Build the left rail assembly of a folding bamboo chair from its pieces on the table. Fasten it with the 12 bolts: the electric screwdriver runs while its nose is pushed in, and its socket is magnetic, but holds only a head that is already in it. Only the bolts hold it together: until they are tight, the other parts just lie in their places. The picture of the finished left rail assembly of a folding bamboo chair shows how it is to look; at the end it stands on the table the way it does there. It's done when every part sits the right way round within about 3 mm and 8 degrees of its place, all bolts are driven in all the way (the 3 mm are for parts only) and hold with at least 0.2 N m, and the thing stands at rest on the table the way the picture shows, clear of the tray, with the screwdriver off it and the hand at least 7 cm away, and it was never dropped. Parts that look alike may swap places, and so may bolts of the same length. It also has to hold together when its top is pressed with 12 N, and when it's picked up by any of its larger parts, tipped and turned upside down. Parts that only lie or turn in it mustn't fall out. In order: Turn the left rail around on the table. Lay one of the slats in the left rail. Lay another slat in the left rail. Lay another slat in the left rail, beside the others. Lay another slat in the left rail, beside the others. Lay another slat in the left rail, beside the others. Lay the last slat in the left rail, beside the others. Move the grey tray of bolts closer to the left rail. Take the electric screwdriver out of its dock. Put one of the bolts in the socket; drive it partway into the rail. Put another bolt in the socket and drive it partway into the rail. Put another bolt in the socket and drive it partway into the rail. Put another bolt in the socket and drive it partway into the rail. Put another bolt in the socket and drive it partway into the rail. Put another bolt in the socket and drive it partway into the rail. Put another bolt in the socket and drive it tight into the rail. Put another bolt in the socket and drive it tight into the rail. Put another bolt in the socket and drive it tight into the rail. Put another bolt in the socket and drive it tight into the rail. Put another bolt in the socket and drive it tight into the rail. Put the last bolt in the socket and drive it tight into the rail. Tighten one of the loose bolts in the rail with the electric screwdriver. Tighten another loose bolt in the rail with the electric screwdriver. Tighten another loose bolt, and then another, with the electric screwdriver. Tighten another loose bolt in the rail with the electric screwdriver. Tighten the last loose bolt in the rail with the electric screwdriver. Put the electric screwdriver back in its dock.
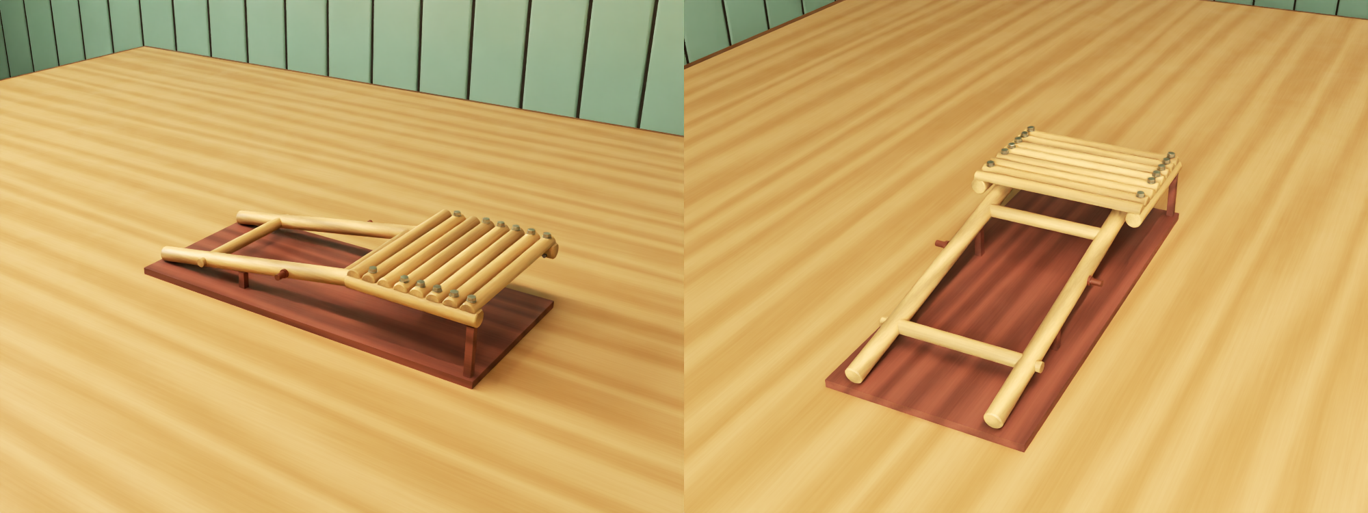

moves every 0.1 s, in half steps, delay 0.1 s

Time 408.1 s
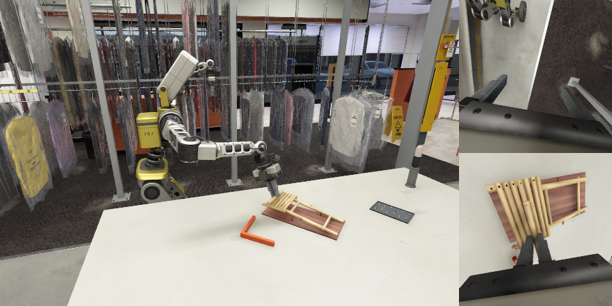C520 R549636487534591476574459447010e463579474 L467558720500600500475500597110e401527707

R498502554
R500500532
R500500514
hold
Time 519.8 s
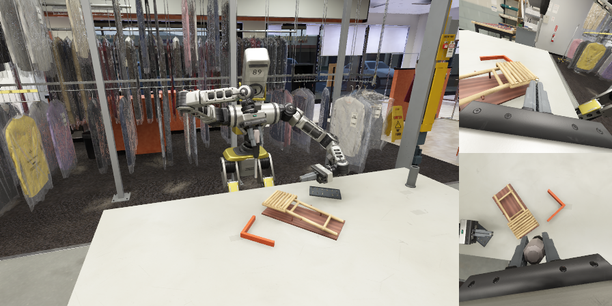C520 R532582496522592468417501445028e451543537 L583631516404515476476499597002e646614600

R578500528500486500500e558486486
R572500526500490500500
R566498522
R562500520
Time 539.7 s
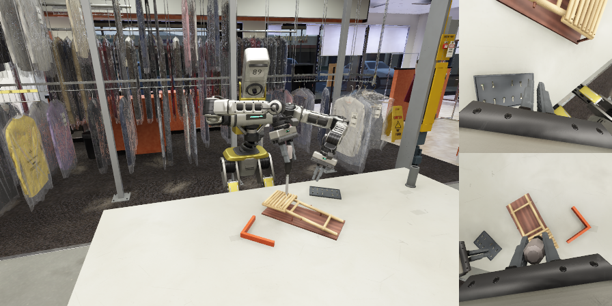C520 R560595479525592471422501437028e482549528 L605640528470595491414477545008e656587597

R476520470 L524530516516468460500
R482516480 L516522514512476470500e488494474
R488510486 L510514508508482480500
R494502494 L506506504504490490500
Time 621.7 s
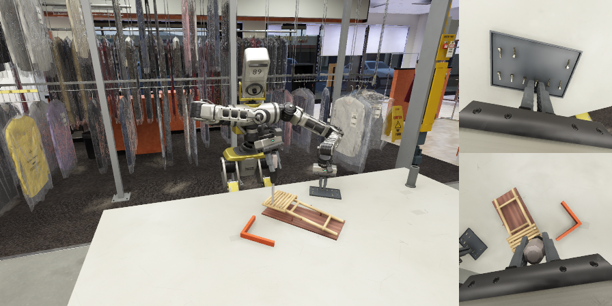C520 R547603478525592470422501437028e469552528 L619658540500600500405500532008e653604603

hold
L502504500500500500497
hold
hold
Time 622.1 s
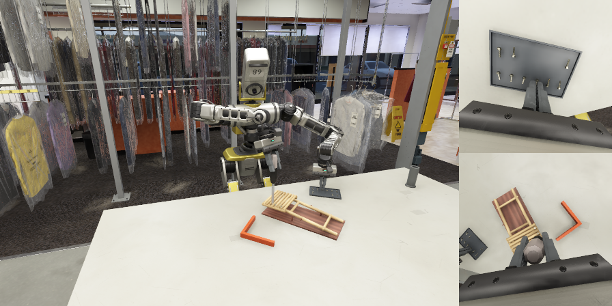C520 R546603478525592470422501437028e469552528 L619658540500600500405500532002e653604603

L502504500500500500504
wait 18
R502500498
hold
R502502500
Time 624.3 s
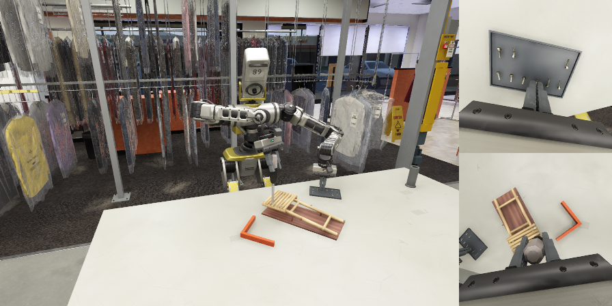C520 R546603478525592470422501437028e469552528 L619658540500600500405500532002e653604603

hold
R502504500
R502506500
hold
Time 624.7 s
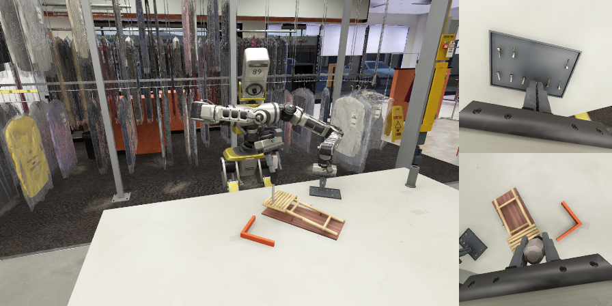C520 R547604478525592470422501437028e469552528 L619658540500600500405500532002e653604603

R500504500
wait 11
R500504500
R498504500
R498504502
R498504502
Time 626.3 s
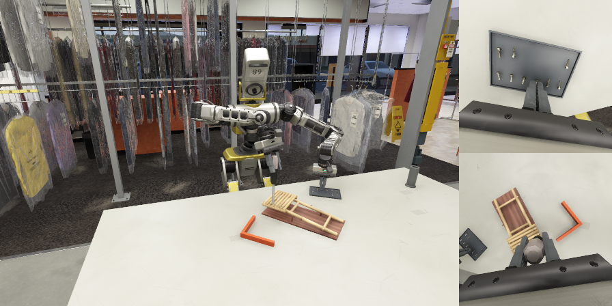C520 R547604478525592470422501437028e468553528 L619658540500600500405500532002e653604603

R496504502
R496504500
R498504498
hold
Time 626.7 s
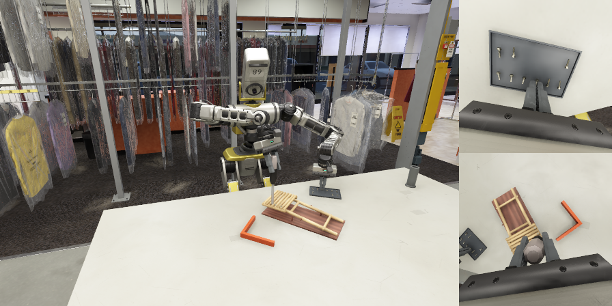C520 R546604478526592470422501437028e468553528 L619658540500600500405500532002e653604603

R502502498
hold
R502502498
R502502500
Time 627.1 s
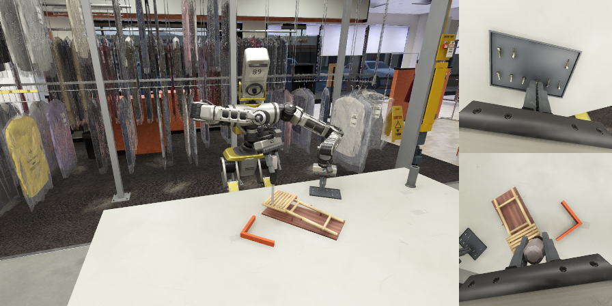C520 R546604478525592470422501437028e468553528 L619658540500600500405500532002e653604603

R502502502
hold
R500502502
R498502502
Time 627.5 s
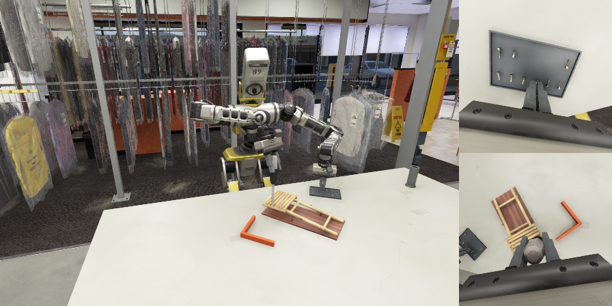C520 R546604478525592470422500437028e469553528 L619658540500600500405500532002e653604603

R498502500
hold
R500502498
hold
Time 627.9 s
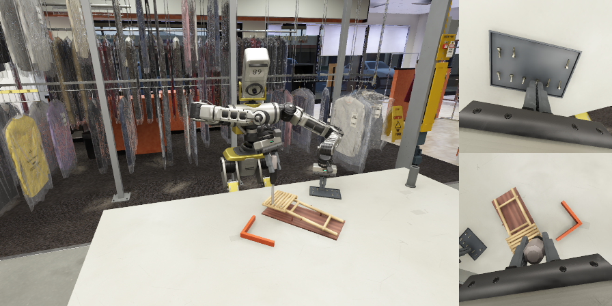C520 R546604478525592469422501437028e468553528 L619658540500600500405500532002e653604603

hold
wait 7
R500502498 L502496500500502502500
R500504498 L500486498498506504500
R500506500 L490472490494512510500
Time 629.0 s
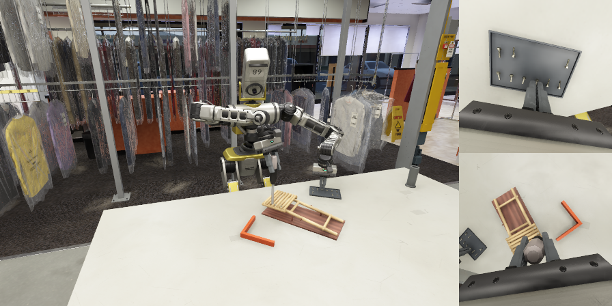C520 R546604478525592470422501437028e468553528 L619657540499600500406499533002e653603604

R500508500 L478464482494516518500
R500510500 L462466464492522524500
R500510498 L444472446488528530500
R500510498 L432474434484532532500
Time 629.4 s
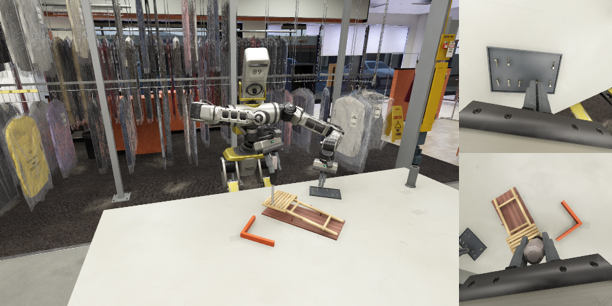C520 R546604478525592470422501437028e468553528 L614651535486599496411490544002e653602602

R500510498 L426476430482532532500
L424476426480530532500
L424476422478530532500
L424478422474530532500
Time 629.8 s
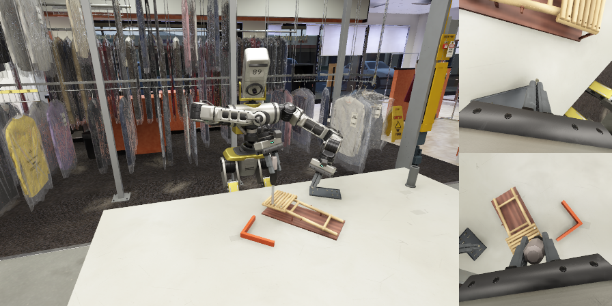C520 R546605478525592470422501437028e468553528 L596645518458590489431476569002e644607588

R500510500 L424478426472528532500
L424478430472526530500
L422476430470524530500
L420480432466524530500
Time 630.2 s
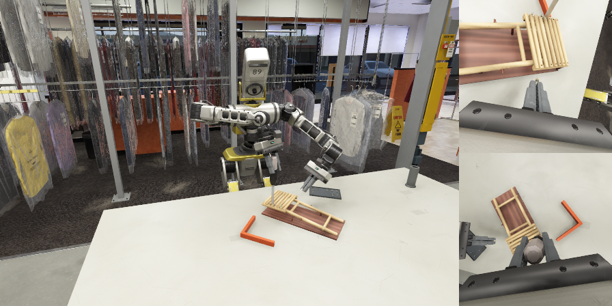C520 R546605478525592470422501437028e468553528 L581640503438577484451478585002e635609580

L420486440464522530500
L426500456466520528500
L434512470472516524500
L454518482480510516500
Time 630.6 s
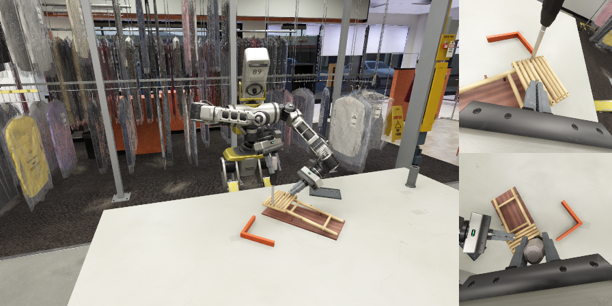C520 R546605478525592470422501437028e468553528 L564637490419556480471493595002e622613572

L472518490490504508500
L488516496
L496514498
L498510500
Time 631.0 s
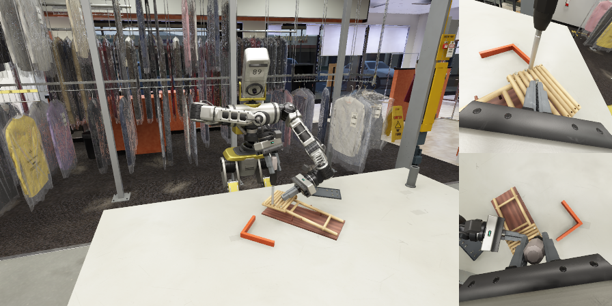C520 R546605478525592470422501437028e468553528 L557641487414547479476500597002e615616570

L500510500
hold
hold
hold
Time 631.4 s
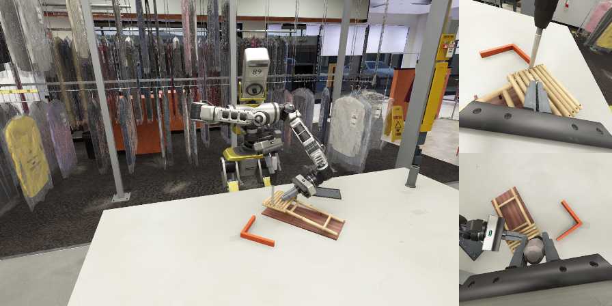C520 R546605478525592469422500437028e468553528 L557641487414546479476500597002e615616570

hold
hold
hold
hold
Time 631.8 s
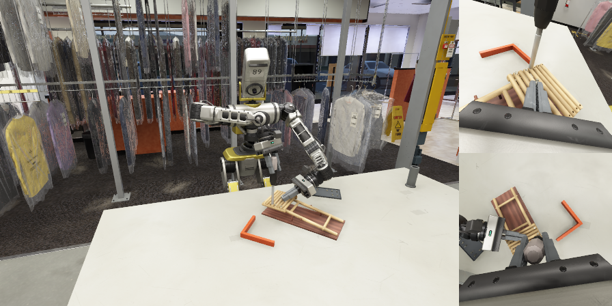C520 R546605478525592469422500437028e468553528 L557641487414546479476500597002e615616570

hold
hold
hold
hold
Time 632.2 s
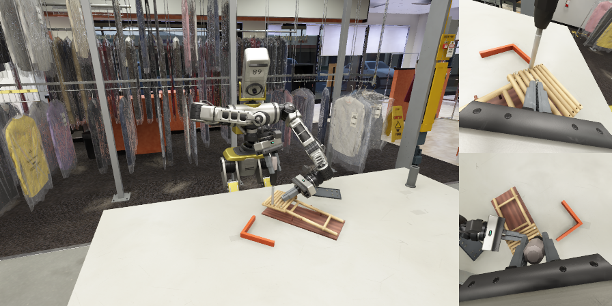C520 R546605478525592469422501437028e468553528 L557641487414546479476500597002e615616570

hold
R500504498
R500502498
R500498498
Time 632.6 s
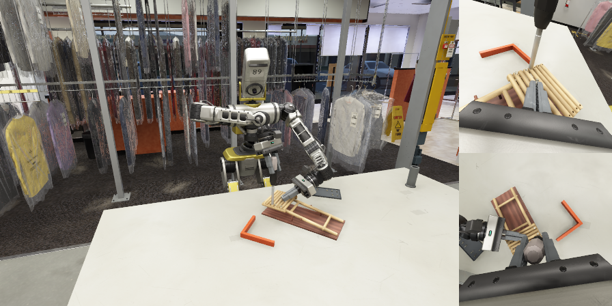C520 R546605478525592470422501437028e468553528 L557641487414546479476500597002e615616570

R500494500
R500484500e502486504
R498468500 L500508500
R502456504 L502502500
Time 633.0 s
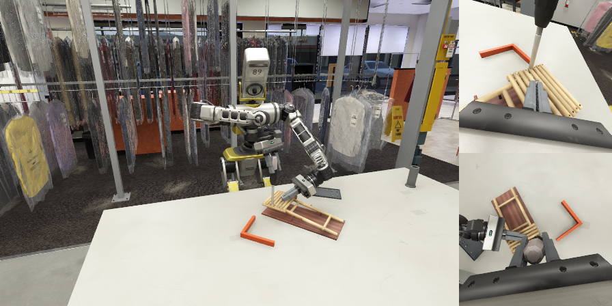C520 R546603478525592470422501437028e468551528 L557641487414546479476500597002e615616570

R508452506 L506496502500500498500
R520450516 L518486512498500504500
R534448530 L530478524498500510500
R550458546 L544480538496500518500e530528542
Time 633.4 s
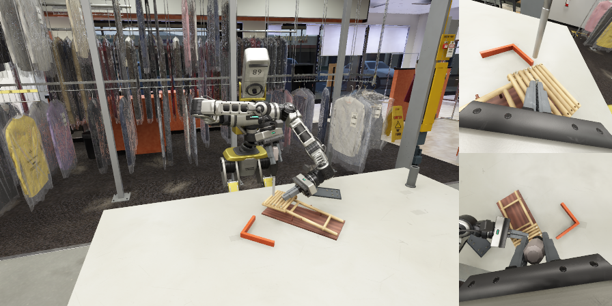C520 R548594480525592470422501437028e470548529 L558640488414546478476500597002e617616572

R560468556e540468508 L554484552494500524500
R566474560 L560486566494500528500
R568476560 L564484574494502528500
R566482558 L560482572494502524500
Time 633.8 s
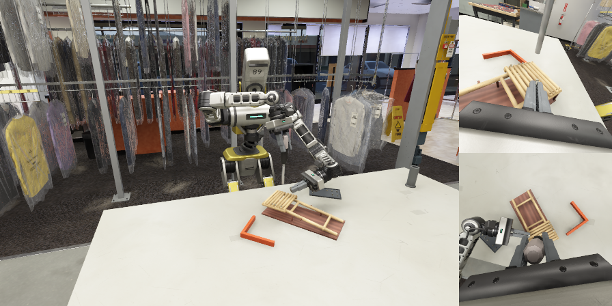C520 R563586494525592470422501437028e481541531 L571635502407528476475500597002e627625589

R562488554e552482512 L550480564496502520500
R558492550 L534484550498502514500
R552496548 L520488532498500508500
R544500542 L510494516498500504500
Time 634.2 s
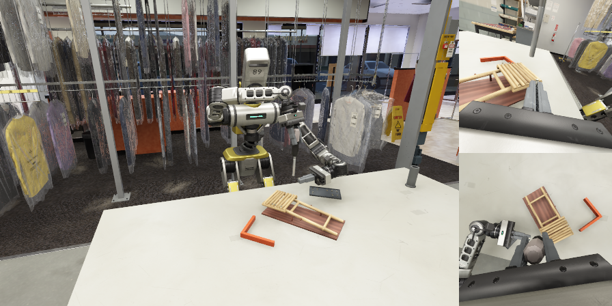C520 R575584504525592470422501437028e490538533 L580632514404516476476500597002e632627599

R534502534 L504498506
R524502524
R516502516
R510500510
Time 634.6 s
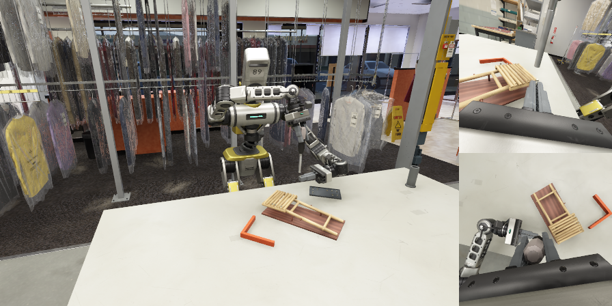C520 R583584513525592470422501437028e498537535 L582631516404514476476500597002e633628601

hold
hold
hold
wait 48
R500504500e500496504
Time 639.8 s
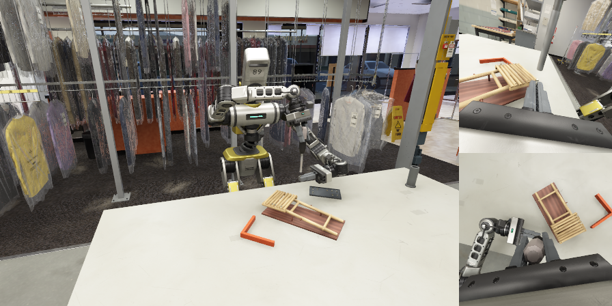C520 R584584513525592470422501437028e498537535 L582631516404514476476500597002e633628601

R500510502
R500516502
R498522500
R498520500
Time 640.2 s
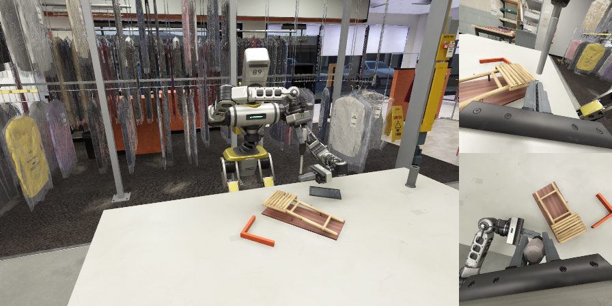C520 R584587513525592470422501437028e498538535 L582631516404514476476500597002e633628601

R498512500
R500508500
R500510502
R500512502
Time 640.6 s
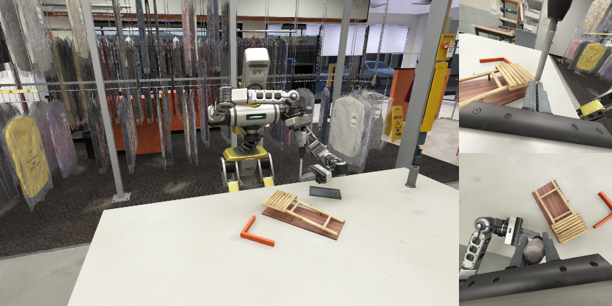C520 R584590513525592470422501437028e498539535 L582632516404514476476500597002e633628601

R500514500 L498494500500500502500
R500512500
R500512500
hold
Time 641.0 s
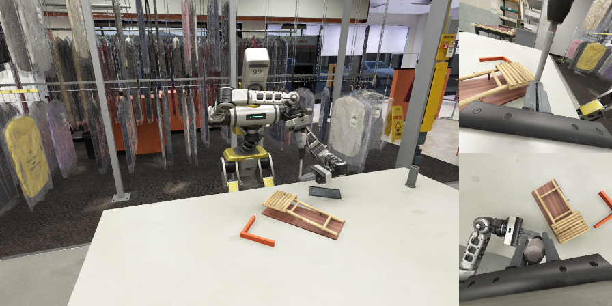C520 R584591514525592470422501437027e498540534 L582632516404514476476500597002e633628601

R500506500
R500502500 L500494500
R500496500
R500494500
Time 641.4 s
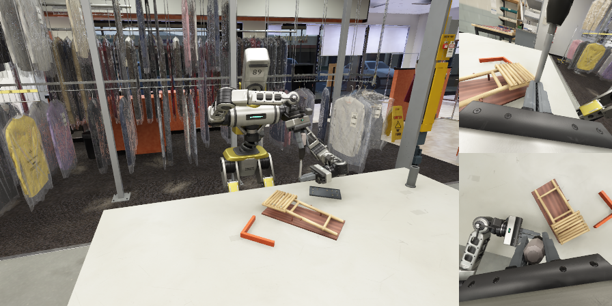C520 R584591514525592470422501437028e498540534 L582631516404514476476500597003e633628601

R500494500
R500496502
hold
hold
